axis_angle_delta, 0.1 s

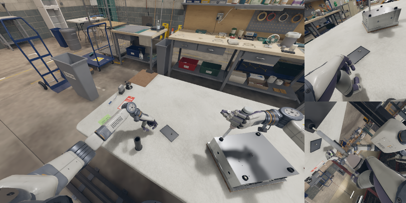R 525 -275 1057, 58 81 -6, -81 58 -12, 0, tips 16 41 123, 17 49 125, 6 41 75, -10 39 73, -22 38 70. L 532 84 802, -32 -18 -93, -50 86 1, 11, tips 18 -28 106, 18 -66 108, 6 -43 74, -10 -40 66, -21 -39 60. Base. Camera 132 12 1466, 71 11 -70, 15 -99 0

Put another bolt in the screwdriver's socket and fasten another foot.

right position: 0.0 0.1 -0.3; rotation: -0.15 0.99 0.00 0.5; thumb: 0.7 3.1 -1.6; index: 0.7 -3.1 -1.8; middle: 0.0 0.0 -0.3; ring: 0.0 0.1 -0.7; little: 0.1 0.2 -1.1
left position: 0.0 0.0 0.0; gripper: 1.2; thumb: 0.0 0.0 0.0; index: 0.0 0.0 0.0; middle: 0.0 0.0 0.0; ring: 0.0 0.0 0.0; little: 0.0 0.0 0.0
base: 0.0 0.0 0.0
